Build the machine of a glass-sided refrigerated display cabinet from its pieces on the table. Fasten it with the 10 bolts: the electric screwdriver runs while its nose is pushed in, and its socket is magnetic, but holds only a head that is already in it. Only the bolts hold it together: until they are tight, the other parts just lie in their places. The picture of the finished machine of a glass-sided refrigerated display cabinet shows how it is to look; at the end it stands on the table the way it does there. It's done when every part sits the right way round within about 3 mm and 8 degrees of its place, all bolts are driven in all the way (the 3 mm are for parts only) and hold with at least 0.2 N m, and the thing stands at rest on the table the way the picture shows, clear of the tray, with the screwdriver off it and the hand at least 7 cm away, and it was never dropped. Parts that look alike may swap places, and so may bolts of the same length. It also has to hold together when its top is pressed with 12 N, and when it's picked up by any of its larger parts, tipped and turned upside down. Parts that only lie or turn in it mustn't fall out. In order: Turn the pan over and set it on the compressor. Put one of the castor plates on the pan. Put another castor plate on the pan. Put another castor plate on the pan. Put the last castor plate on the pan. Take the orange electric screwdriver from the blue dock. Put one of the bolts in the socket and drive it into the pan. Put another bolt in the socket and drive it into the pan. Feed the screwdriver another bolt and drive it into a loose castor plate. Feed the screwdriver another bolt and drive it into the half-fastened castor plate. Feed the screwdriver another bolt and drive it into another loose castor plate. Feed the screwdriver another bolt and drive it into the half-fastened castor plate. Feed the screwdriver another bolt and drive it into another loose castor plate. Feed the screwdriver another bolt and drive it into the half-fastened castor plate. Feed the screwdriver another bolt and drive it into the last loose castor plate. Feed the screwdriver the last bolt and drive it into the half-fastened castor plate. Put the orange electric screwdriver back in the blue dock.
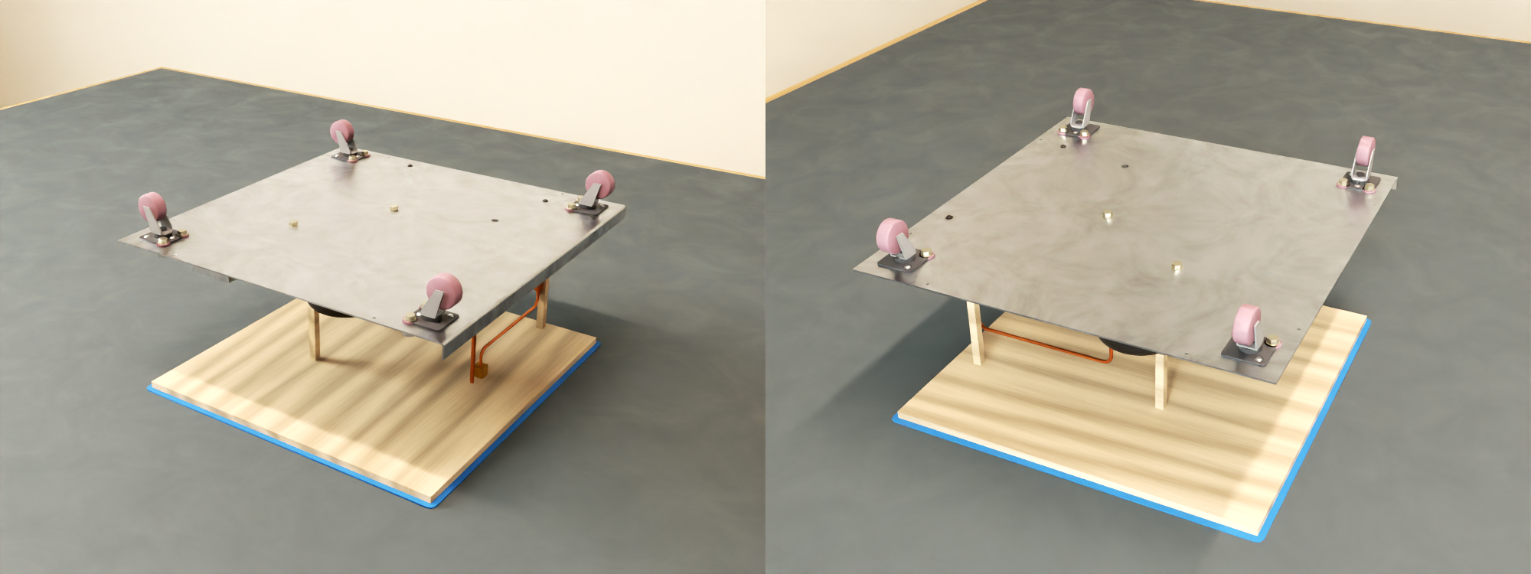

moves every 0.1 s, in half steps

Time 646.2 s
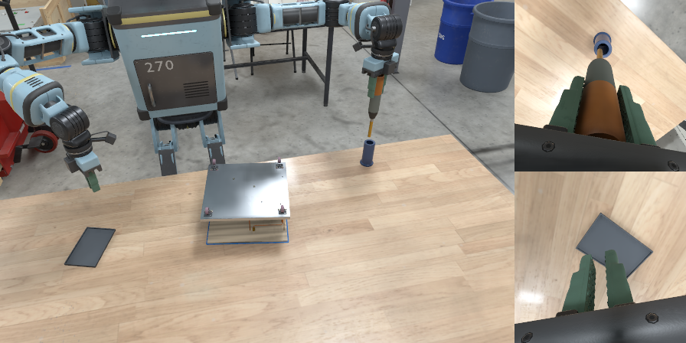C538 R376685469500600500566500425012e318599510 L591661547499600500581500559034e566615619

L507522505500500500500
L500514500
L498506500
hold
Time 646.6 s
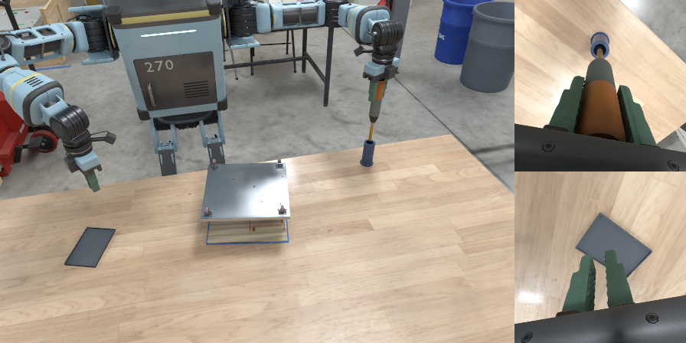C538 R376685469500600500566500425012e318600510 L592665548499600501581500559034e566615620

hold
hold
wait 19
L500500500
L500504500
